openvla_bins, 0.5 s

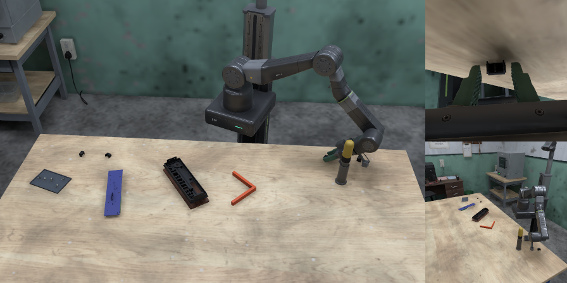R 512 66 1990, -57 30 76, -56 54 -63, 37. Base. Camera 1344, -2 -77 -64

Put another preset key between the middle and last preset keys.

128 125 126 128 128 128 0 128 128 128
